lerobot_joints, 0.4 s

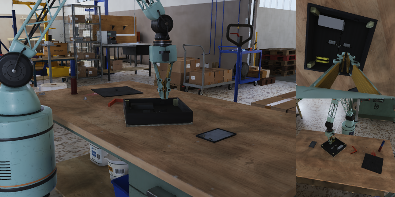R joints 61 28 117 -2 32 -79, 345 -583 121, 0 -4 -100, 34 -94 4, 6. Torso joints 5. Base. Camera -1076 -732 419, 96 15 -22, 16 -99 0
{"j1.pos": 61.1, "j2.pos": 28.4, "j3.pos": 117.5, "j4.pos": -2.1, "j5.pos": 31.8, "j6.pos": -79.1, "grip.pos": 3, "t1.pos": 4.9, "forward.pos": 0.0, "left.pos": 0.0, "turn_left.pos": 0.0}

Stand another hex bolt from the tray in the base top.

{"j1.pos": 56.3, "j2.pos": 30.7, "j3.pos": 120.3, "j4.pos": -0.2, "j5.pos": 29.1, "j6.pos": -70.8, "grip.pos": 3, "t1.pos": 4.9, "forward.pos": -0.1, "left.pos": 0.0, "turn_left.pos": 0.0}
